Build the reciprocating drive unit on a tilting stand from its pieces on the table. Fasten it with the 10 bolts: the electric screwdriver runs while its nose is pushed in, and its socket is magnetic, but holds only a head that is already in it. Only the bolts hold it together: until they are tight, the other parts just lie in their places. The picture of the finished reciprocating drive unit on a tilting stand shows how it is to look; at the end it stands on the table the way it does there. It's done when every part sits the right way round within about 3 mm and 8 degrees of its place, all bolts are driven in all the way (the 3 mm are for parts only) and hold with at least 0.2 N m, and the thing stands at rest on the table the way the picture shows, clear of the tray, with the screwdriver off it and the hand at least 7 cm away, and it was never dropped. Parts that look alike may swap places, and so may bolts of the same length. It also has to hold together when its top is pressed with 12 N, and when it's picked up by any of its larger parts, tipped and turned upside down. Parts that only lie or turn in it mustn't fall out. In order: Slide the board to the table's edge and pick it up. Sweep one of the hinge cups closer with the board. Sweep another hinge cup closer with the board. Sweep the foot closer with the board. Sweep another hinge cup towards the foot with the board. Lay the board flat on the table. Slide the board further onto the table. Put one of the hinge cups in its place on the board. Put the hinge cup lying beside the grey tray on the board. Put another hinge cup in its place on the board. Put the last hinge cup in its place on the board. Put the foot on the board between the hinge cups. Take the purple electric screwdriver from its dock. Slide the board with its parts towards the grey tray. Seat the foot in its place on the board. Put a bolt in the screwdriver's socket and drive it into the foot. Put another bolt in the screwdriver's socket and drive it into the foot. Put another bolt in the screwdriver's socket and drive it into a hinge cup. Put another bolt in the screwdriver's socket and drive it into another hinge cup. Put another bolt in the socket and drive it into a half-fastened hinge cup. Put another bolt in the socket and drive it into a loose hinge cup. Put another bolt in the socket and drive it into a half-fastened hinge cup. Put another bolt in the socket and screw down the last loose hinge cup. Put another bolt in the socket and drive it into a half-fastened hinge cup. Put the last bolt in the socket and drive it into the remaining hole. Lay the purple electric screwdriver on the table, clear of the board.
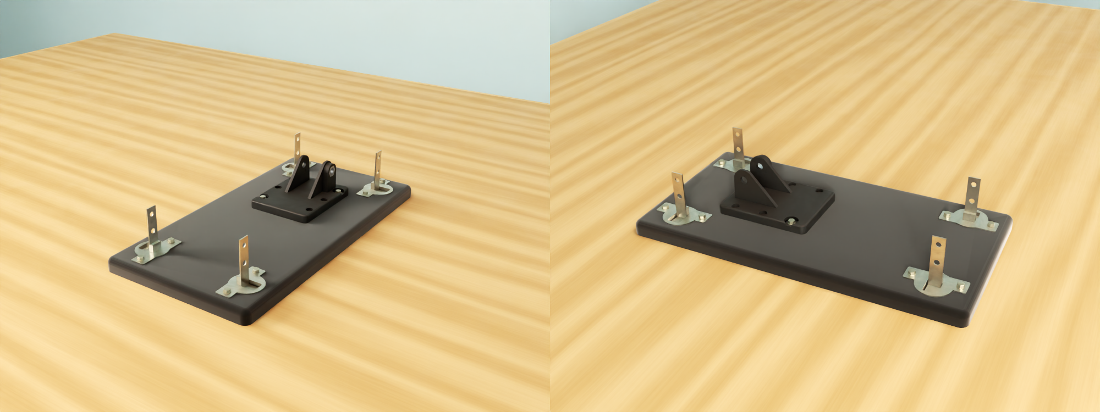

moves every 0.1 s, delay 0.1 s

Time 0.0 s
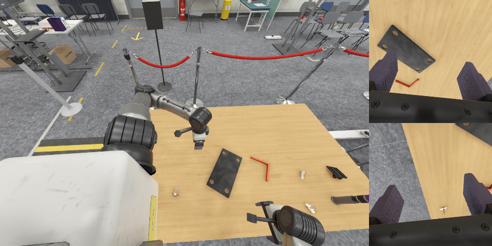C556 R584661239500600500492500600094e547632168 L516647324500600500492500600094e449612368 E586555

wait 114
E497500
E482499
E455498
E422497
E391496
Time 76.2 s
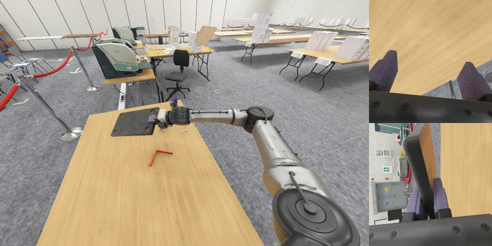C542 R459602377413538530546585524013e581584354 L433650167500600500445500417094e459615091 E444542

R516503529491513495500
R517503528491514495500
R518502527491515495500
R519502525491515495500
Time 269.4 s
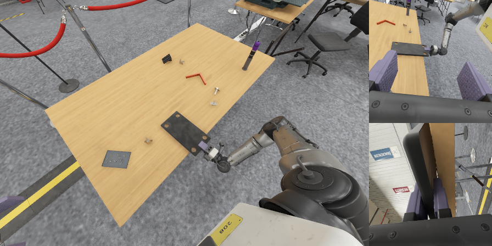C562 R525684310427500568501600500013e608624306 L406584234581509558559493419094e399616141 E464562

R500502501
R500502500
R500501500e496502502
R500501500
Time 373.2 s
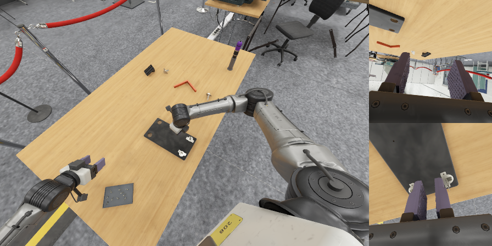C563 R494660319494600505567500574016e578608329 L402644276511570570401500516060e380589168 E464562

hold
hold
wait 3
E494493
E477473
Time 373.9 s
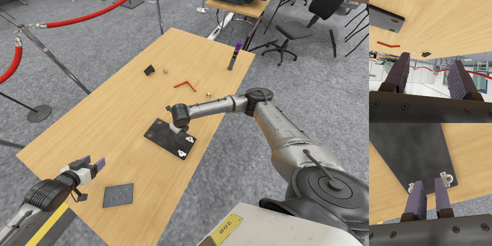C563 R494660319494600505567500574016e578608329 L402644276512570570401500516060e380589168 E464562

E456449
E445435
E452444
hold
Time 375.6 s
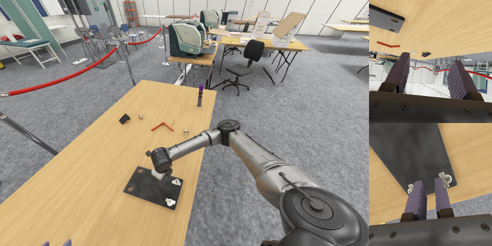C546 R473663312493600504551500586016e552611340 L394648246494570571400500491060e399592136 E450546

R512501533499517500540
R515501541498521500533
R517501545498524500500
R518501545498525500500
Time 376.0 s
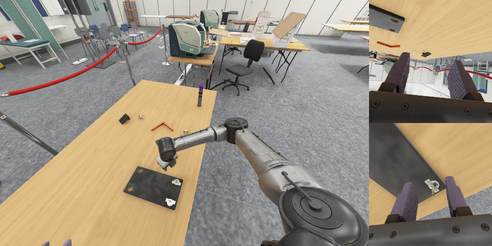C546 R479664327494600503572502569049e560609342 L394648246494570571400500491060e399592136 E450546

R517502545498525499500
R516503545498525499500
R515504545499524500500
R516503545499524500500
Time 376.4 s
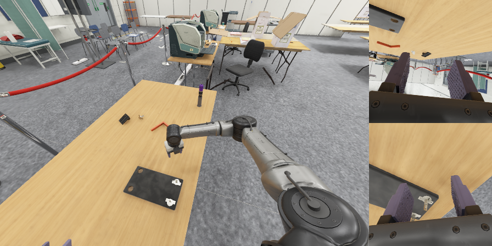C546 R486665347496600502593503537060e568606342 L394648246494570571400500491060e399592136 E450546

R517503546499525499500
R516503546499525499500
R515503545499524499500
R515502544500524500500
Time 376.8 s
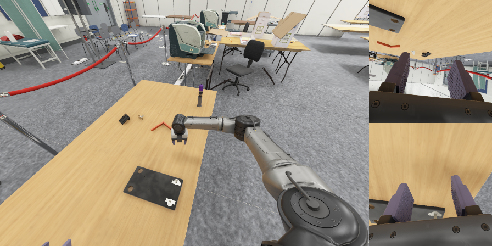C546 R493666367498600501600502501060e571605343 L394648246494570571400500491060e399592136 E450546

R516501544500524500500
R516501544500525499500
R515502544499525499500
R514502545500524499500
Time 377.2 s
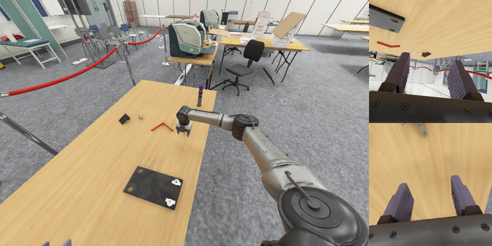C546 R501667389499600500592501460060e567605343 L394648246494570571400500491060e399592136 E450546

R514502544500523499500
R512502540500521499500
R509500533500517499500
R507499522501512499500
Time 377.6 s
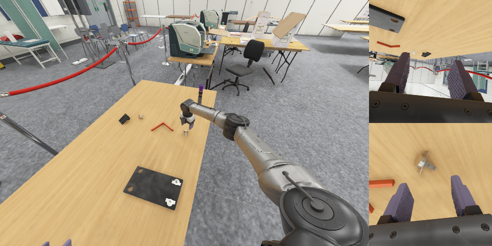C546 R506668405500600499576499435060e559605343 L394648246494570571400500491060e399592136 E450546

R504499512501507499500
R502500505
hold
hold
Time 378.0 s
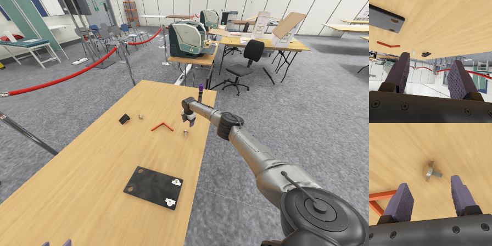C546 R508668410501600500570499429060e552604343 L394648246494570571400500491060e399592136 E450546

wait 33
R500500500500500500484
R500501500501498500500
R499502500502495500500
R499506500504491500500
R498509501506485499500e507501500
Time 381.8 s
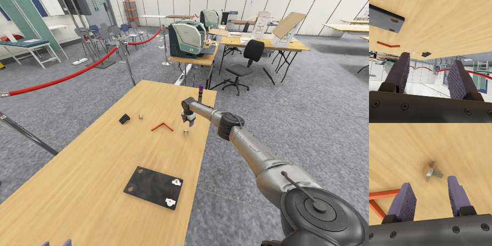C546 R507668410500600502574501433044e554605343 L394648246494570571400500491060e399592136 E450546

R496512501508479498500
R494514501510475498500
R494516500510474497500
R495517500510474496500
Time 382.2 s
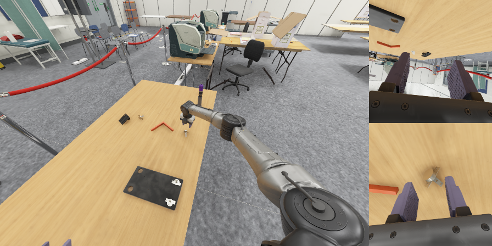C546 R505673410501599513590505456044e556606343 L394648246494570571400500491060e399592135 E450546

R495516501510475495500
R496513500509478495500
R497510500507484496500
R498506500505490498500
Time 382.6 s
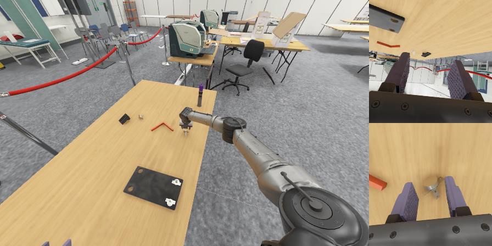C546 R503680410500596528600501495044e558609342 L394648246494570571400500491060e399592136 E450546

R499503501503494499500
R500501500
hold
hold
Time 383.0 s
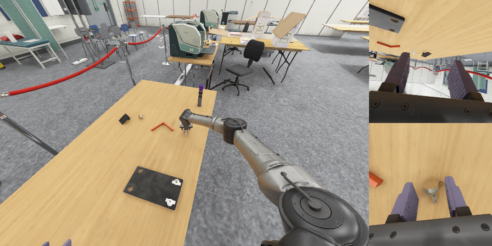C546 R503681410500595532600500503044e559609341 L394648246494570571400500491060e399592136 E450546

hold
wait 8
R499502501
R499506503
R499509505
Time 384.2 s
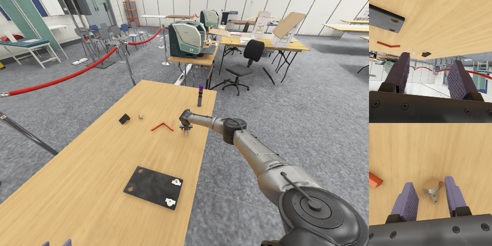C546 R503682410500595532600500502044e558610341 L394648246494570571400500491060e399592136 E450546

R499513506
R498514505
R499513504
R500510503
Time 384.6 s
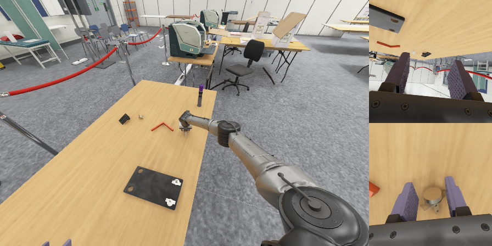C546 R502688413500595532600500502044e550613339 L394648246494570571400500491060e399592136 E450546

R500506503
R500502502
hold
R500500500
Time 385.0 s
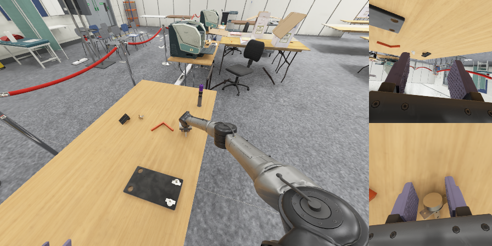C546 R502690413500595532600500502044e548614339 L394648246494570571400500491060e399592136 E450546

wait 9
R500500500500500500460
R500500500500500500460
R500500500500500500460
hold
hold
R500500500500500500465
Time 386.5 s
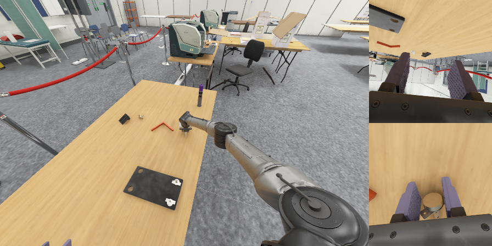C546 R502690413500595532600500502029e548614339 L394648246494570571400500491060e399592136 E450546

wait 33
L500500500500500500462
R500499500 L502499502500500499500
R500497500 L506498505499499497500
R500491500 L514495511498499494500
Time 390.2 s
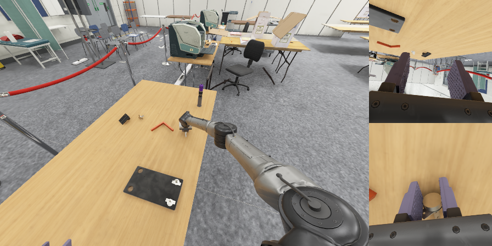C546 R502690413500595532600500502028e548614339 L395648246495571571400501491060e399592136 E450546

R499486500 L522492518497498491500
R499481497498501501500 L529490524495497488500
R497477491496502501500 L535488527494497486500
R495477480493503502500 L537487529494497485500
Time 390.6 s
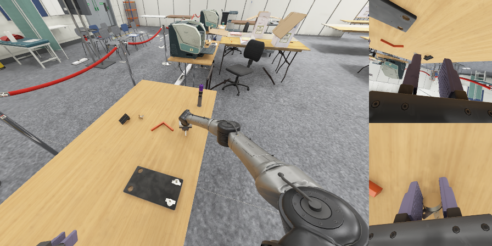C546 R502684412499595531600500502028e553611340 L403645253502574567402513488025e397593143 E450546

R492481469489504503500e518489505 L537486530493496485500e494498540
R489485459485506503500 L537487530492496485500
R486487453482507503500 L537487530492496485500
R485489449480507503500 L538488529492496485500
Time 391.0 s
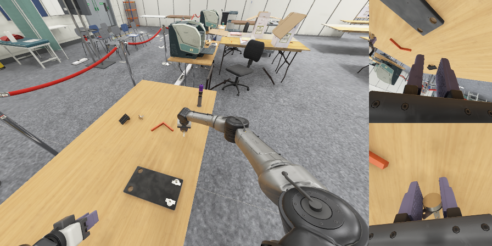C546 R498676400497599517600504495028e561607342 L419639266515579560408533480022e395594160 E450546

R485488448480507503500 L538487529492495486500
R486487448480507502500 L538487529491495487500e504496545
R487486448480508502500e506500501 L538486529490496487500
R487487448480508501500 L537486529490496487500
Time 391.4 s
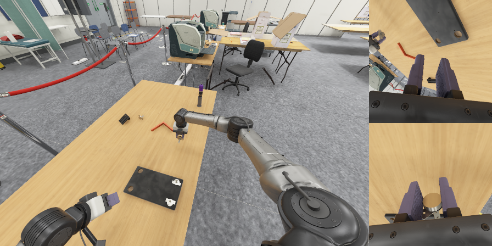C546 R492671378494599490598504483028e564608342 L436634279529581551419549468022e396594179 E450546

R488488448480507500500 L537486528490496487500
R487488447480507500500 L535488526490496488500
R486487447480507500500 L531492524491496490500
R485485448479507499500 L526498520494497493500e513499529
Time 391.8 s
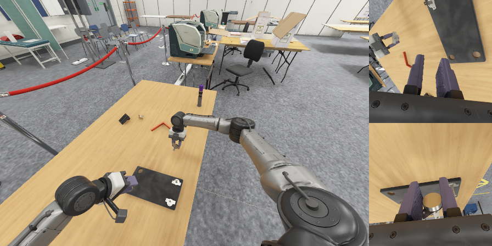C546 R486664353490591460596498470028e567610341 L454627292543581539433558454022e402593202 E450546

R485485449479506498500 L521504516496498495500
R484484449480506498500 L514510512
R485485449480506498500 L509513508499500499500
R485484449479505497500e493511496 L507511505
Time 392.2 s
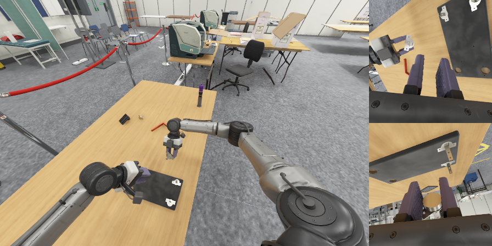C546 R480658331487576437592485464028e565614339 L462630299547581536438559449022e406595209 E450546

R484484448479505496500 L504508503
R485485453481504496500 L502504502
R488486459483503497500
R492490469487503498500
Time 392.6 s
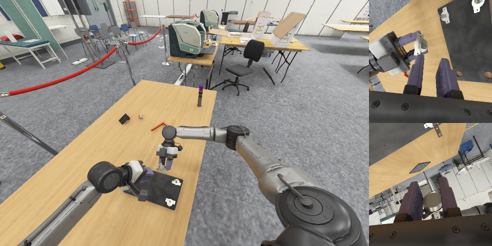C546 R474651310486556418589470465028e561619337 L463632300547581535438559449022e407596210 E450546

R494493480491502498500 L500500500
R497497490495501499500
hold
hold
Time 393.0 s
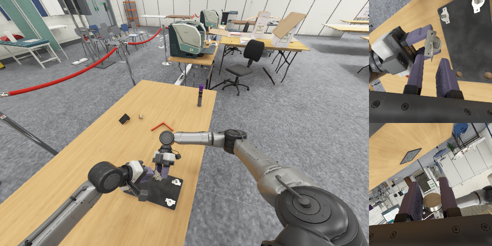C546 R472648302485547413587464466028e561621335 L463632300547581535438559449022e407596210 E450546

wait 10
L500501500500499500500
L501503500499498500500
L503506501
L505508502499499500500
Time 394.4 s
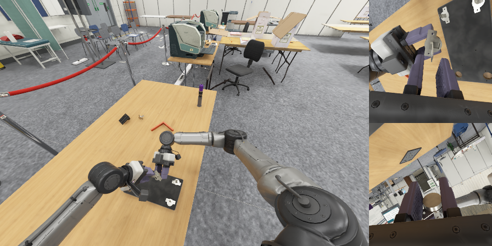C546 R472648303485547413587464466028e561621335 L463633300547581536439559447022e408597211 E450546

L505509503
L504509503
L503507503
L502504502
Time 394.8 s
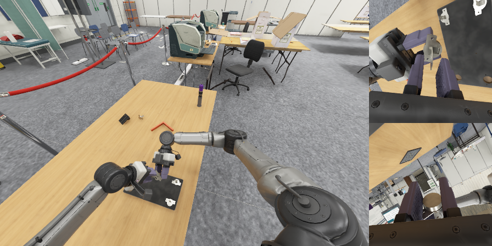C546 R472648303485547413587464466028e561621335 L465636301547581535439558446022e409598212 E450546

L501502501
hold
hold
hold
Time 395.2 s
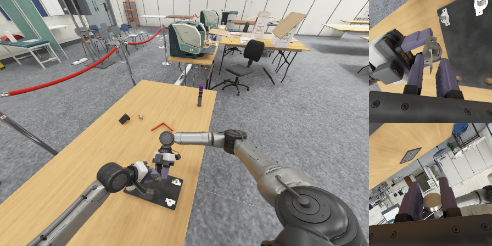C546 R472648303485547413587464466028e561621335 L466638302547581535439558446022e409599212 E450546

hold
L500500500500500500478
hold
hold
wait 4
